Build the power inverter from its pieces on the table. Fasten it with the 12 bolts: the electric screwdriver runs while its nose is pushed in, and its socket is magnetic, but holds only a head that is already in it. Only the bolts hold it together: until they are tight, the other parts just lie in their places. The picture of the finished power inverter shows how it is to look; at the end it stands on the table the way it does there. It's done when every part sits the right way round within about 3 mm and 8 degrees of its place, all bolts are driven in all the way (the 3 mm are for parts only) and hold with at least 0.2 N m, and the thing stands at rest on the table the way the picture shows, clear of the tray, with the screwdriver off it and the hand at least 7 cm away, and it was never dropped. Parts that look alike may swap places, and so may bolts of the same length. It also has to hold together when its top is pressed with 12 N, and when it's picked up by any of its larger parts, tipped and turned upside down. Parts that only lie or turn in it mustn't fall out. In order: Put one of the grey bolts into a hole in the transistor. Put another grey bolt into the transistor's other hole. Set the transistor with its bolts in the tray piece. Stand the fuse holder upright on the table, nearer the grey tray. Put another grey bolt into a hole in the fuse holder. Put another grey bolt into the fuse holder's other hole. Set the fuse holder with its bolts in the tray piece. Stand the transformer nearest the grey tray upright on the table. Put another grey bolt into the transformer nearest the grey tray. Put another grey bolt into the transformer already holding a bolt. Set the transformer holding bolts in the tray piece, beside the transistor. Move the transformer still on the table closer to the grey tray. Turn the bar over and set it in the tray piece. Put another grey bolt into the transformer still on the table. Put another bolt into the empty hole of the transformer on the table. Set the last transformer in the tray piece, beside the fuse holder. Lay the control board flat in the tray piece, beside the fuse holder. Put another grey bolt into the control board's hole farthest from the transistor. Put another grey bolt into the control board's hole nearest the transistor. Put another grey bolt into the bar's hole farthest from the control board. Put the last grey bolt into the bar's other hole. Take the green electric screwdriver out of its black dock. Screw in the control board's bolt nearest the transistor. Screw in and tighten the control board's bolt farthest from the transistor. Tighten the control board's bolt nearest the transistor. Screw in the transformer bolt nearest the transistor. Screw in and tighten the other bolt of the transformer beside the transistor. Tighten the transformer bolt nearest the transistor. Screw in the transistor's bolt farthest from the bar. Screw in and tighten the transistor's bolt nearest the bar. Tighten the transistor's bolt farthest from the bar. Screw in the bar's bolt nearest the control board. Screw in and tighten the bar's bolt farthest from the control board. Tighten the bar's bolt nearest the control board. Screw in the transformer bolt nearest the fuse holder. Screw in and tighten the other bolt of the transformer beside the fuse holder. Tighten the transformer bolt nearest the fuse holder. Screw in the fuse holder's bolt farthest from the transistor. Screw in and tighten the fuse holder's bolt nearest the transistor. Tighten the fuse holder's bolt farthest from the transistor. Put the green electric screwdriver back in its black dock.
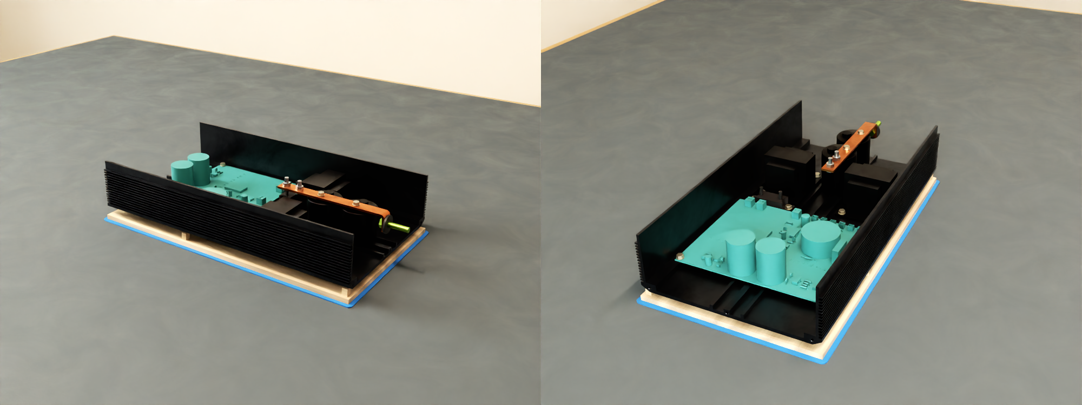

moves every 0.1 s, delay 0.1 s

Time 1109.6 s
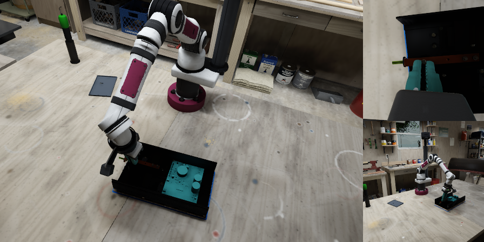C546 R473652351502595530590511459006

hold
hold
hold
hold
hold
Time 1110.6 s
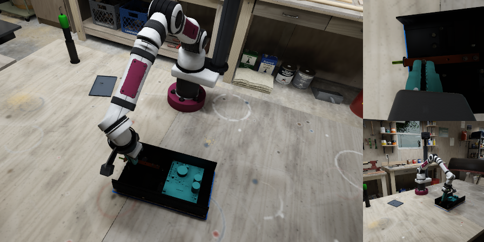C546 R473652351502595530590511459006

hold
hold
hold
hold
hold
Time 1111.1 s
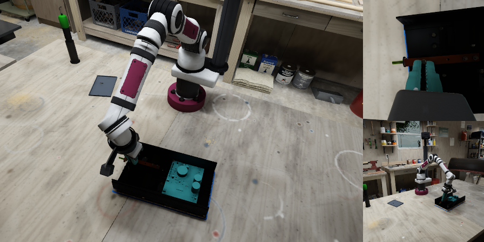C546 R473652351502595530590511459006

hold
hold
hold
R500500500500500500514
R500500500500500500504
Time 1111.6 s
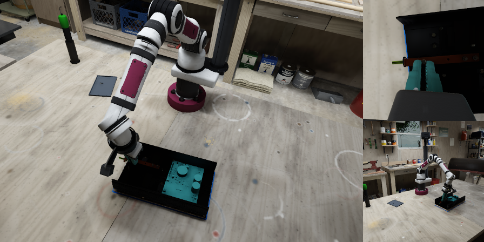C546 R473652351502595530590511459010

hold
hold
hold
hold
hold
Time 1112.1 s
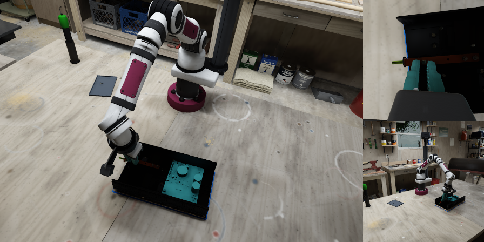C546 R473652351502595530590511459010

hold
hold
hold
hold
hold
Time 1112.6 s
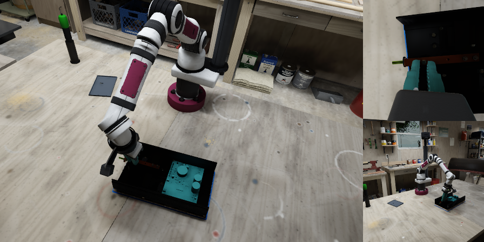C546 R473652351502595530590511459010

hold
hold
hold
hold
hold
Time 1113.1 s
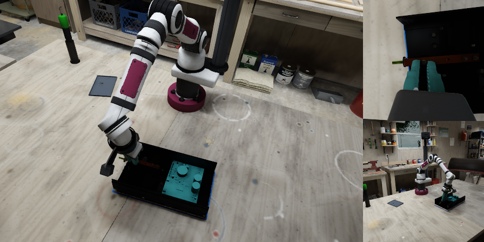C546 R473652351502595530590511459010

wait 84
R500500500500500500496
hold
hold
R500500500500500500497
hold
hold
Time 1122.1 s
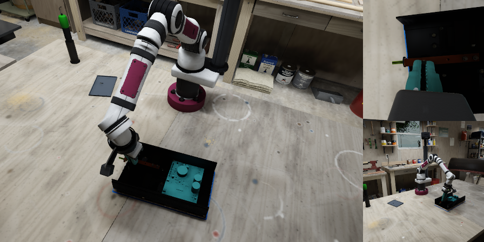C546 R473652351502595530590511459006

R500500500499500501500
R500500499497500501500
R500500499495500501500
R500500499495500501500
R500500500495500501500
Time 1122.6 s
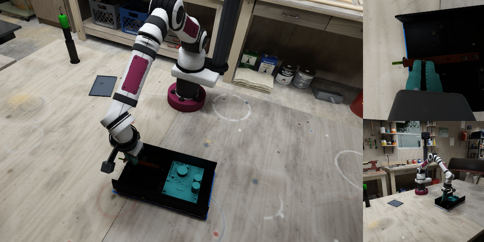C546 R473652351500597525590511458006

R500500500496500501500
hold
R500500499499500500500
hold
hold
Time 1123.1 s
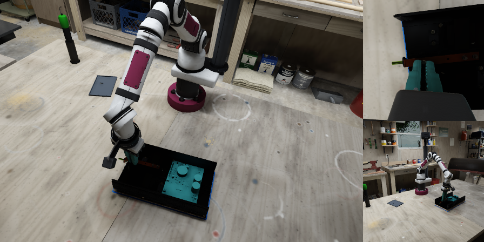C546 R473652351499598521590510458006

hold
hold
hold
hold
hold
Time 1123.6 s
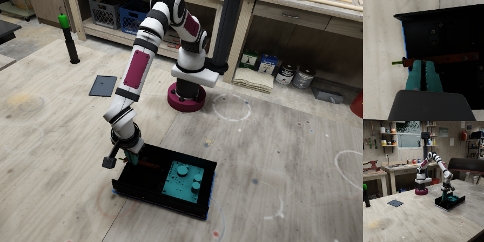C546 R473652351499598521590510458006

hold
hold
hold
hold
hold
hold
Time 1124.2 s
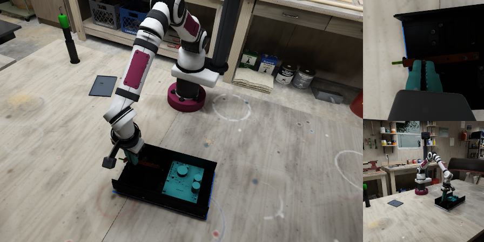C546 R473652351499598521590510458006

hold
hold
hold
hold
hold
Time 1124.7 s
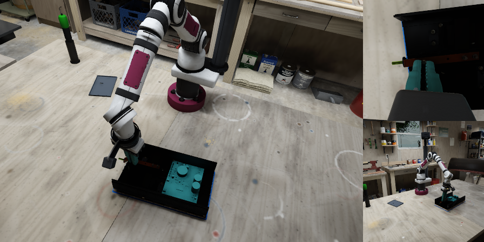C546 R473652351499598521590510458006

hold
hold
hold
hold
hold
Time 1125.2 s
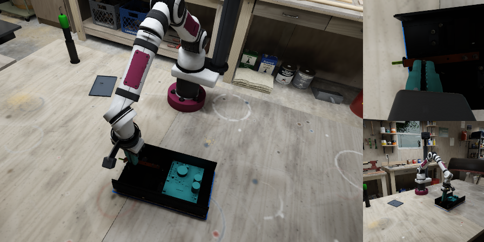C546 R473652351499598521590510458006

hold
hold
hold
hold
hold
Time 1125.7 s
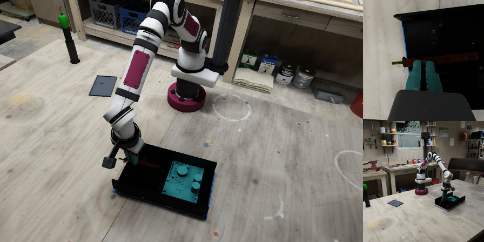C546 R473652351499598521590510458006

hold
hold
hold
hold
hold
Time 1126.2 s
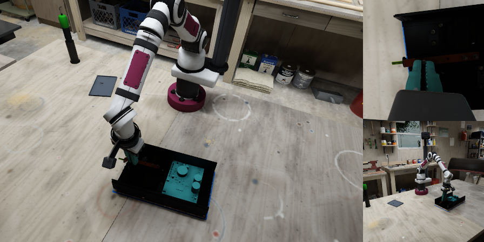C546 R473652351499598521590510458006

hold
hold
hold
hold
hold
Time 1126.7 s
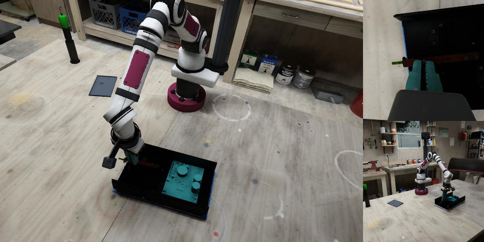C546 R473652351499598521590510458006

hold
hold
hold
hold
hold
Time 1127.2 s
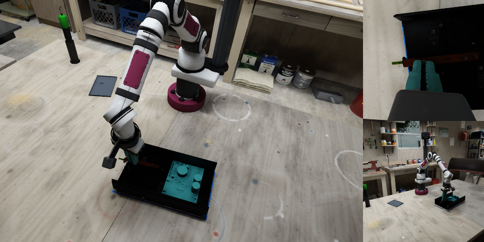C546 R473652351499598521590510458006

hold
hold
hold
hold
hold
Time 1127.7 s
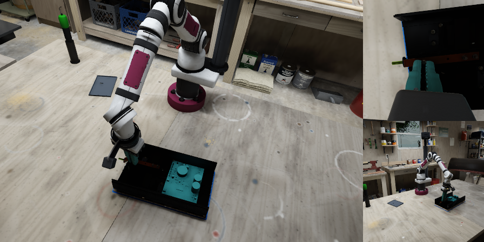C546 R473652351499598521590510458006

hold
hold
hold
hold
hold
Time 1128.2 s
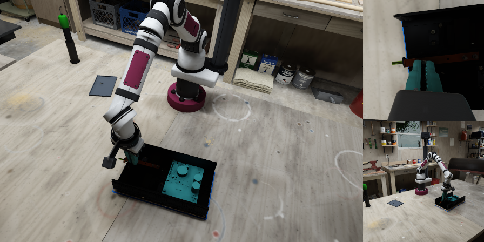C546 R473652351499598521590510458006

hold
hold
hold
hold
hold
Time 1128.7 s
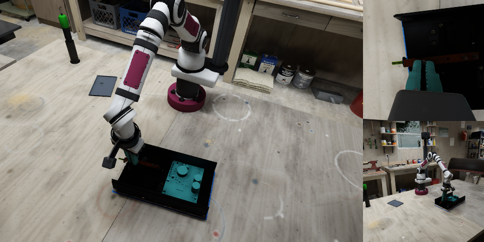C546 R473652351499598521590510458006

hold
hold
hold
hold
hold
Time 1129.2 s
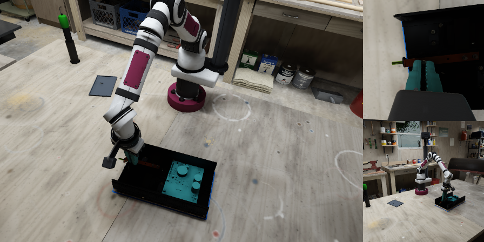C546 R473652351499598521590510458006

hold
hold
hold
hold
hold
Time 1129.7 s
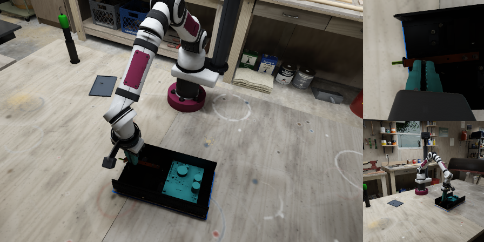C546 R473652351499598521590510458006

hold
hold
hold
hold
hold
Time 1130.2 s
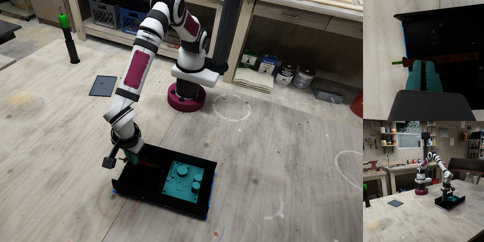C546 R473652351499598521590510458006

R500500499500500500504
hold
hold
hold
R500500500
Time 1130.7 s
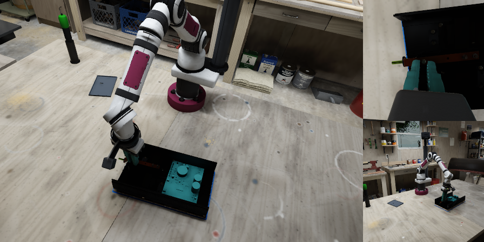C546 R473652351499598521590510458010

hold
hold
hold
hold
hold
